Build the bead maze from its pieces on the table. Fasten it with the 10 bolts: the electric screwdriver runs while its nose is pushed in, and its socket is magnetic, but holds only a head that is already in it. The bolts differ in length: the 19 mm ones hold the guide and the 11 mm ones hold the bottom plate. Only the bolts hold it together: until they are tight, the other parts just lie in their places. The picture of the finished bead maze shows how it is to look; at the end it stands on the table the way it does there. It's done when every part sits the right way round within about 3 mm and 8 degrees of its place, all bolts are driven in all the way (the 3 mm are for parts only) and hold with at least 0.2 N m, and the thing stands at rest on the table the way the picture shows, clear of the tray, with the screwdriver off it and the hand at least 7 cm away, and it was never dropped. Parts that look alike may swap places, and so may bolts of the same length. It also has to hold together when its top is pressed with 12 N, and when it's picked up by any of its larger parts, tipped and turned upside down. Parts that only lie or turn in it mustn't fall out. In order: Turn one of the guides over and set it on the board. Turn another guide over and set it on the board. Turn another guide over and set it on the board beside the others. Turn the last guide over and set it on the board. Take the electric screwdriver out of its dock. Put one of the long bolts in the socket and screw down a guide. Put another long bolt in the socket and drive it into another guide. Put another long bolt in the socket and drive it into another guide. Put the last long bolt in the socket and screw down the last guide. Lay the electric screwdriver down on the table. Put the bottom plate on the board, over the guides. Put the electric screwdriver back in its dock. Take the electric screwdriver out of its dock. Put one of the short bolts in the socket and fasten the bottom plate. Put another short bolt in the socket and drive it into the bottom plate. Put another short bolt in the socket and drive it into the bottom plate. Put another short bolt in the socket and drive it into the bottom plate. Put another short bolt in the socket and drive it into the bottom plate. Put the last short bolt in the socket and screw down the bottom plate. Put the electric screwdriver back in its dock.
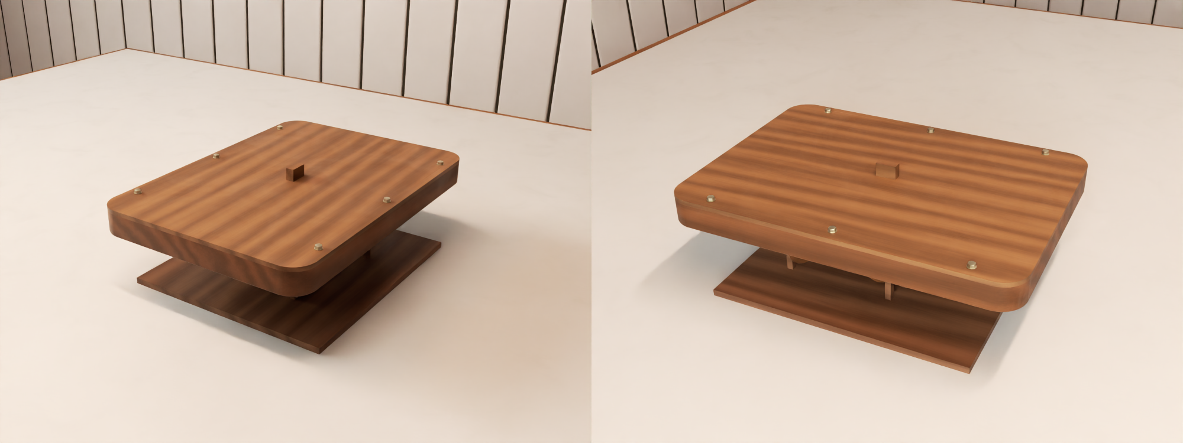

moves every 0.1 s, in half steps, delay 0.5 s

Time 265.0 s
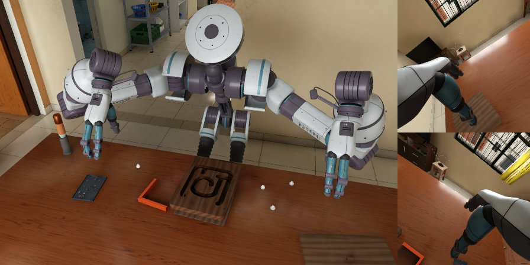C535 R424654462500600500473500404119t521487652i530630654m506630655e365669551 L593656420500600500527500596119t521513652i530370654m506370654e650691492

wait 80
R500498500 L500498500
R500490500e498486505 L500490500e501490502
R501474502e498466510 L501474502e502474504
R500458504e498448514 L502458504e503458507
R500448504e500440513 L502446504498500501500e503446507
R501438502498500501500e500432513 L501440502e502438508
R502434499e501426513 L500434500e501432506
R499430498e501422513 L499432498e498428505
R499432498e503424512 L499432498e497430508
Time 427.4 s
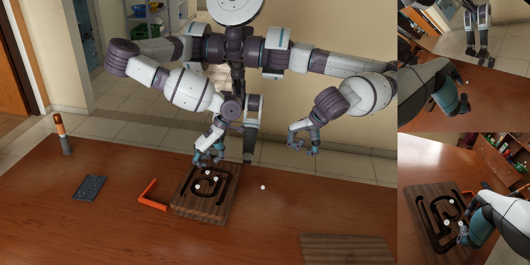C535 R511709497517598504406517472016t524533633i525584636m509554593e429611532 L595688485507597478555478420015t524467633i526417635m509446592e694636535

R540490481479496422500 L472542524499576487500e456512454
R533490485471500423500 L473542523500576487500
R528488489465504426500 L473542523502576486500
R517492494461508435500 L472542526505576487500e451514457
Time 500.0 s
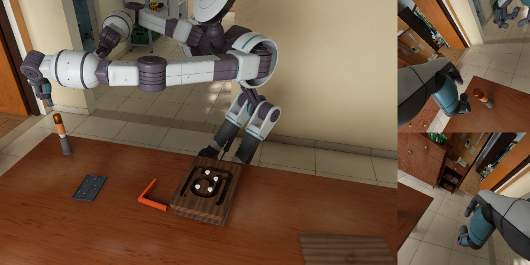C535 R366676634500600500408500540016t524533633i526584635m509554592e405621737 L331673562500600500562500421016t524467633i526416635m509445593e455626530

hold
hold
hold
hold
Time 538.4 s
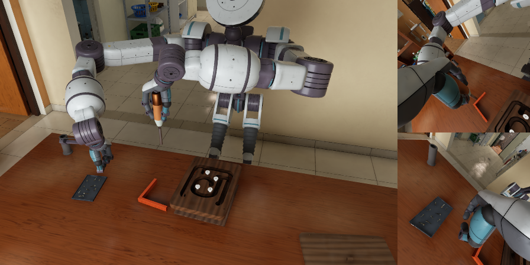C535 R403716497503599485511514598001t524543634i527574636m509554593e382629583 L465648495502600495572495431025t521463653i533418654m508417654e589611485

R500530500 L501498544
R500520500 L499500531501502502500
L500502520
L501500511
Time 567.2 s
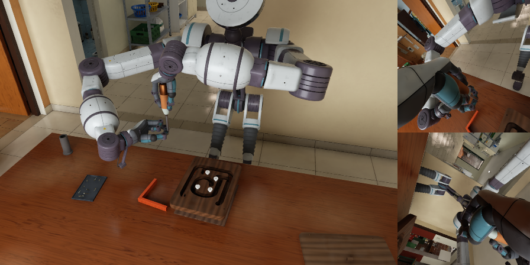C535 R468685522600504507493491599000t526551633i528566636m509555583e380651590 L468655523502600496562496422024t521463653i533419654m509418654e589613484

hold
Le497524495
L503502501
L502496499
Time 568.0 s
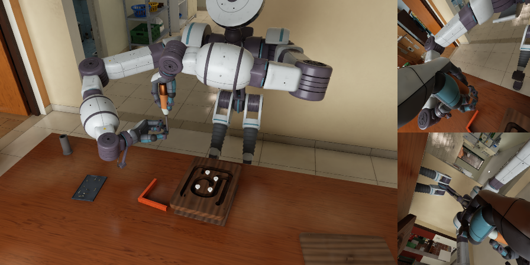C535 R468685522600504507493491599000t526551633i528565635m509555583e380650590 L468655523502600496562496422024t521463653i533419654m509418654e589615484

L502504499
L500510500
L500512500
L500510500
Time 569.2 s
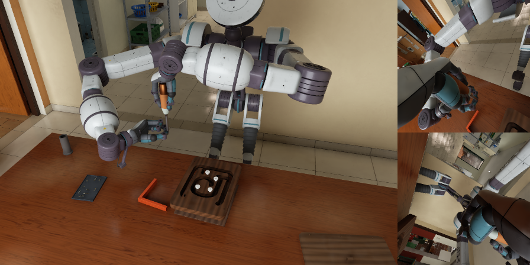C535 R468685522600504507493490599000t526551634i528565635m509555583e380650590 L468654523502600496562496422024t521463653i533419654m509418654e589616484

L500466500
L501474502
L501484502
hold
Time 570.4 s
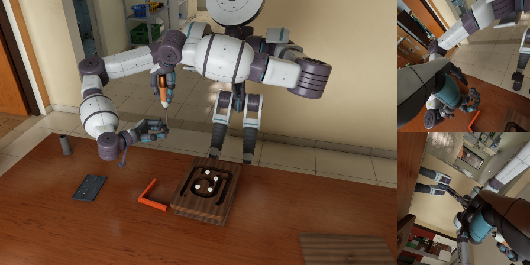C535 R468685522600504507493491599000t524551633i528566636m509555583e380650590 L468647523502600496562495422024t521463653i533419654m509417654e588612485

Lm500512495
hold
hold
hold
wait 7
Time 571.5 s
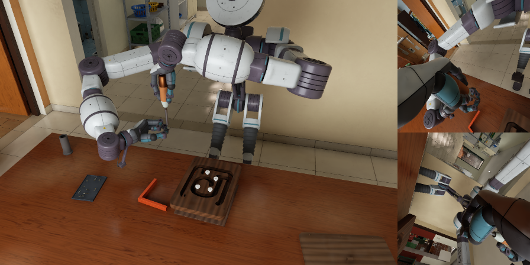C535 R468685522600504507493491599000t524551633i528566636m509555584e380650590 L468646523502600496562495422024t521463653i533419654m509417654e588612485

hold
hold
hold
hold
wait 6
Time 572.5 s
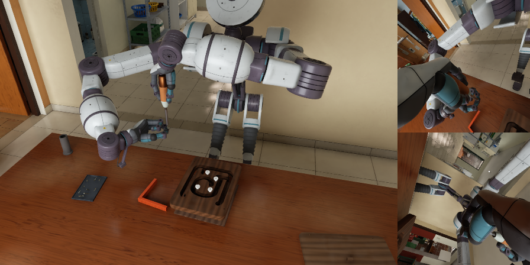C535 R468685522600504507493491599000t524551633i528566636m509555584e380650590 L468646523502600496562495422024t521463653i533419654m509417654e588612485

hold
hold
hold
hold
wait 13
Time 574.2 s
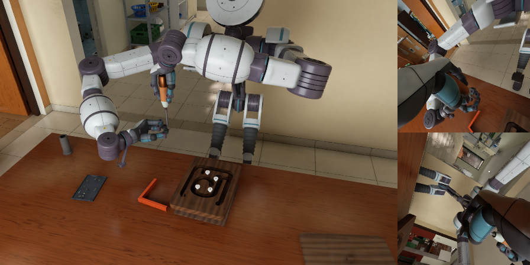C535 R468685522600504507493491599000t524551633i528566636m509555584e380650590 L468646523502600496562495422024t521463653i533419654m509417654e588612485

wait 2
L502492499
R497500499 L505488496
R487500500 L515488484i498513496
R472504497501500502500 L529496471501500502500
R450508492503504507500 L545512455
R435514484508508516500 L559530442
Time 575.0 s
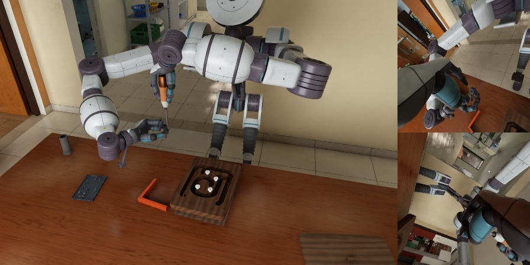C535 R468685522600504507493491599000t524551633i528566636m509555584e380650590 L468646523502600496562495422024t521463653i533419654m509417654e588612485

R426520475514516531500 L571544434503500501500m500512496
R427524470522522543500e492470515 L576550436
R429526467527530549500 L580552439
R433528465530534554500 L580552440500500500500
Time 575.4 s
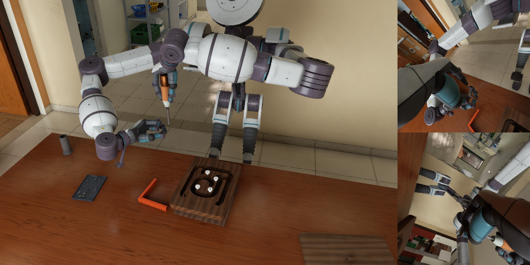C535 R465685522600505507493490599000t524551633i528566636m509555584e380650590 L471645520502600496562496422024t521463653i533419654m509417654e591612485

R431530466532540554500 L583552446
R428530465533542551500e493468519 L583552450
R429532467535546547500 L582552453502500499500
R429532467535548546500 L579552456
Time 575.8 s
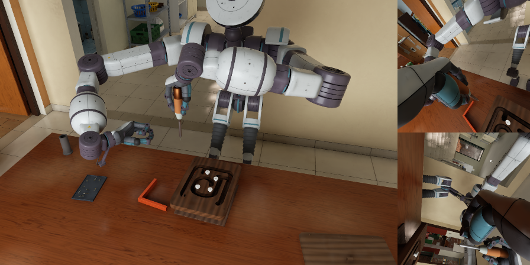C535 R451690517597523499506480598000t524551633i528566636m509555584e379647593 L484653507501600498562498422024t521463653i533419654m509417654e606620484

R430536469535552541500 L566554467501500497500
R428534468533554538500 L549548477
R427536470532558536500 L527542487
R427536470531560534500e496480515 L511536495
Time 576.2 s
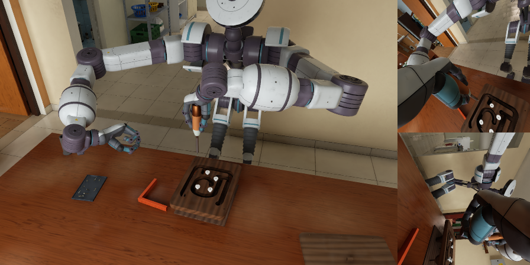C535 R436698509580558484541468586000t524551633i528566636m509555584e377641597 L501665496500600498562498422024t521463653i533419654m509417654e622629486

R427536470531562529500 L503526501
R427536470527564525500 L500512500
R423540472526566523500t500499499i500501499m500500502 L500504500
R421540473525566519500t500493500i499507499m500499506e498490510 L500500500
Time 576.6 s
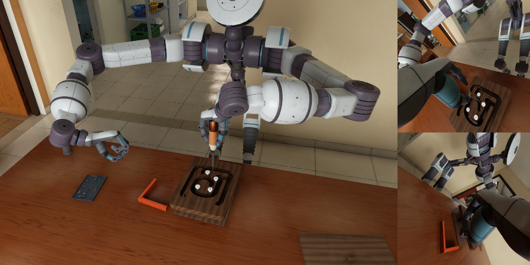C535 R421706502552583479576467556000t524551633i528566636m509555584e376637600 L515675489500600499562499422024t521463653i533419654m509417654e634635489

R420540471521568517500t500489500i499510500m499501505
R420540471518570516500i499509500m499502505
R419540474517570512500m500500503
R425542476513564509500m500500502
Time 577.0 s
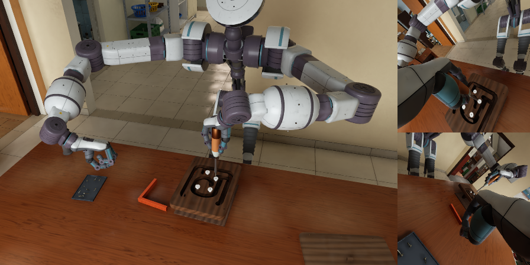C535 R404714496525595483597477511000t524551633i528566636m509555584e376634602 L516682488501600498562498422024t521463653i533419654m509417654e636638490

R438546480508552507500m500499502e500500496
R457548487504538505500 Le499494498
R477544493502522504500
R492536497 L500494500500500500500
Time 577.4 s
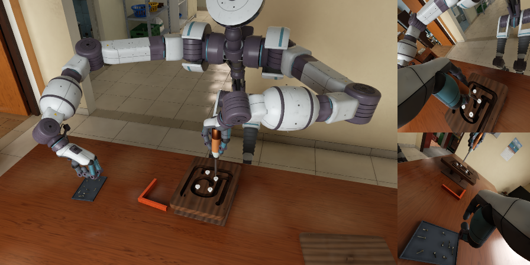C535 R387723491507600493592491462003t524542633i527575635m508555589e375633603 L516682488501600498562498422024t521463653i533419654m509417654e636638490

R500530500
R500520500
hold
hold
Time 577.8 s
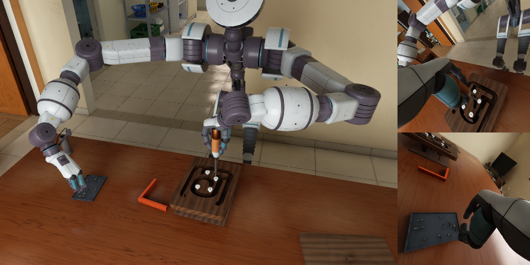C535 R373732487502600500571499430006t524540633i527576635m508555592e376634601 L516682488501600499562498422024t521463653i533419654m509417654e636639490

hold
hold
hold
hold
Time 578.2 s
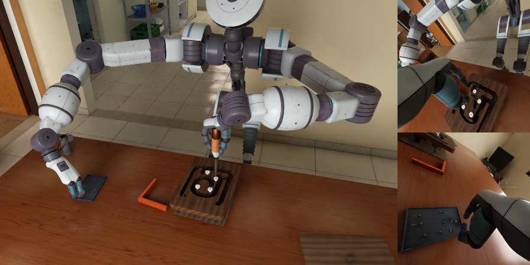C535 R372738486501600500569500427006t524540633i527576635m508555592e376636600 L516682488501600499562498422024t521463653i533419654m509417654e636638490

Lm499513495
hold
hold
hold
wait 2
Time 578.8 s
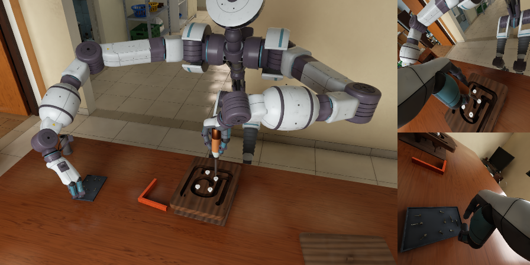C535 R372738486500600500569500427006t524540633i527576635m508555592e376636600 L516682488501600499562498422024t521463653i533419654m509417654e636638490

hold
hold
hold
hold
hold
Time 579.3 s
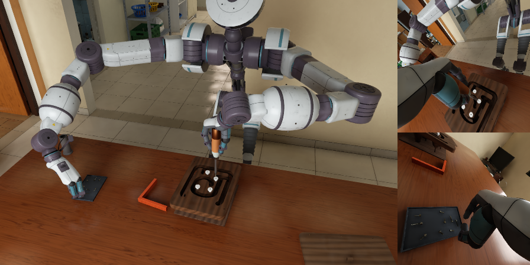C535 R372738486500600500569500427006t524540633i527576635m508555592e376636600 L516682488501600499562498422024t521463653i533419654m508417654e636638490

hold
hold
hold
hold
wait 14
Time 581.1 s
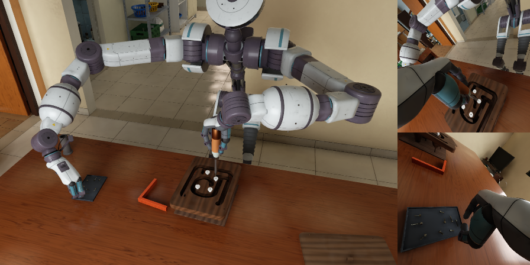C535 R372738486500600500569500427006t524540633i527576635m508555592e376636600 L516682488501600499562498422024t521463653i533419654m508417654e636638490

hold
hold
hold
hold
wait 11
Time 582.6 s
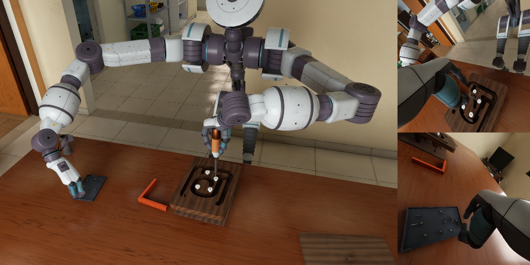C535 R372738486500600500569500427006t524540633i527576635m508555592e376636600 L516682488501600499562498422024t521463653i533419654m508417654e636638490

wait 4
L501498497
L502502495
L502504495
L502506499
L500504500
L498504501
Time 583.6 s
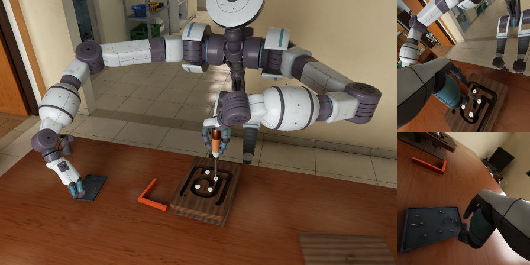C535 R372738486500600500569500427006t524540633i527576635m508555592e376636600 L516682488501600499562498422024t521463653i533419654m508417654e636638490

L498502501
L501502502
L500502500
L500504500
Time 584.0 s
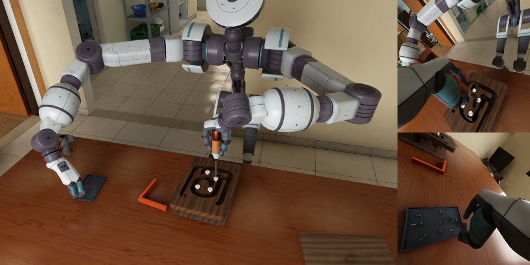C535 R372738486500600500569500427006t524540633i527576635m508555592e376636600 L517683487501600499562498422024t521463653i533419654m508417654e636638490

L500498500
hold
hold
hold
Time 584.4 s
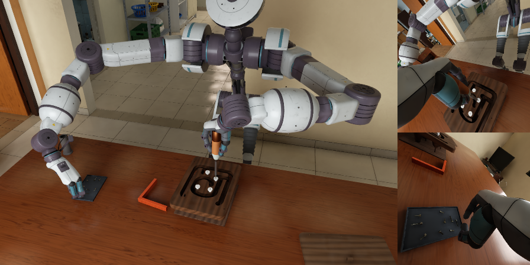C535 R372738486500600500569500427006t524540633i527576635m508555592e376636600 L516684487501600499562498422024t521463653i533419654m508418654e636639490

hold
hold
hold
hold
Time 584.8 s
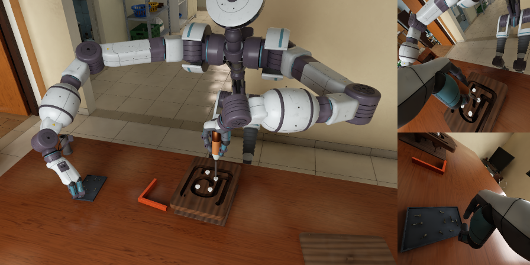C535 R372738486500600500569500427006t524540633i527576635m508555592e376636600 L516684487501600499562498422024t521463653i533419654m508418654e636639490

hold
hold
hold
hold
Lt502475492
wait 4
L502500499t503475492
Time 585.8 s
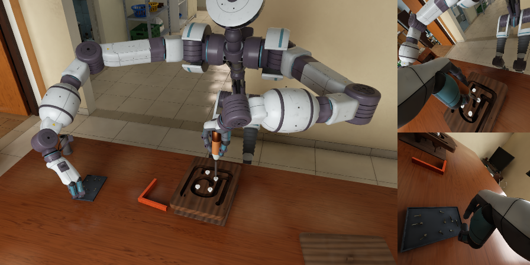C535 R372738486500600500569500427006t524540633i527576635m508555592e376636600 L516684487501600499562498422024t521463653i533419654m508418654e636639490

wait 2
L502500499
hold
L501500502
L499500503
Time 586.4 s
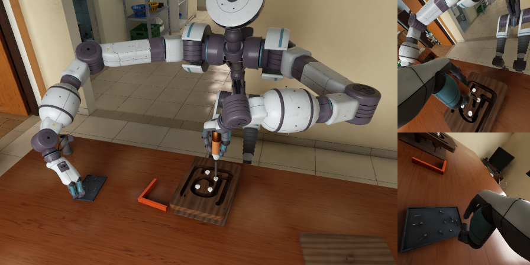C535 R372738486500600500569500427006t524540633i527576635m508555592e376636600 L516684487501600499562498422024t521463653i533419654m508418654e636639490

hold
L498498501
L497498499
L497500499
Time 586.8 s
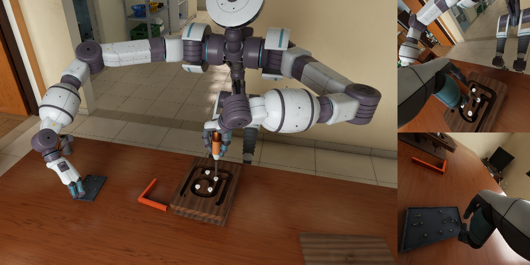C535 R372738486500600500569500427006t524540633i527576635m508555592e376636600 L517684487501600499562498422024t521463653i533419654m508417654e636639490

L498500496
hold
L501500497
L504498498
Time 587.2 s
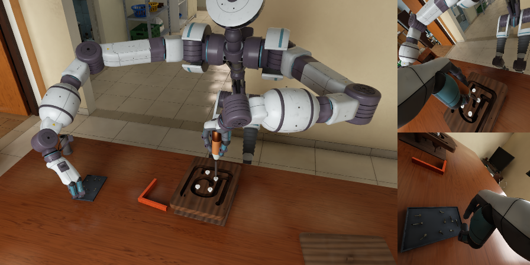C535 R372738486500600500569500427006t524540633i527576635m508555592e376636600 L516684488501600499562498422024t521463653i533419654m508418654e636639490

hold
L503500501
L502500504
L502500504
